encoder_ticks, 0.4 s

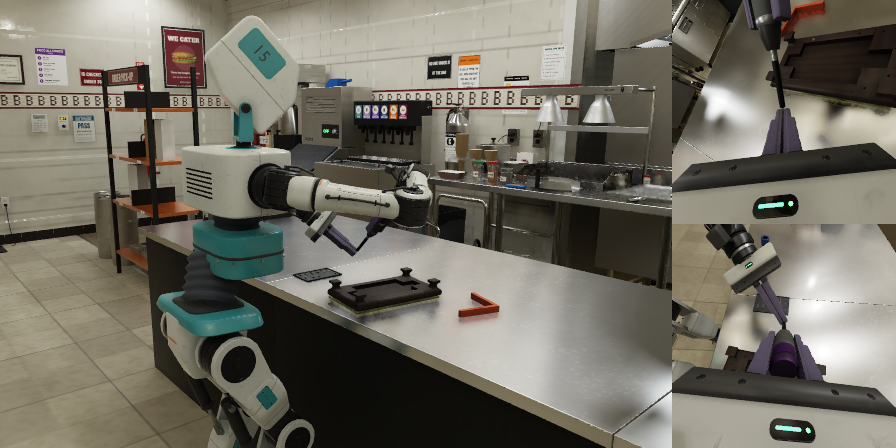R joints 79 48 -74 96 -65 65 -45, 490 -72 210, 1 70 -71, 100 -4 -3, 33. L joints 66 47 -87 125 -148 50 19, 486 36 112, 57 -50 -65, -82 -41 -41, 1. Torso joints 327. Base. Camera -669 -1424 588, 58 79 -20, 80 -60 0
2946,2592,1202,3143,1305,2793,1536,33,2804,2585,1054,3469,363,2617,2261,1,327,0,0,2048

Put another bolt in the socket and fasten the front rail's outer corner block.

2938,2587,1209,3137,1305,2799,1479,0,2801,2584,1053,3468,360,2614,2262,0,327,0,0,2048
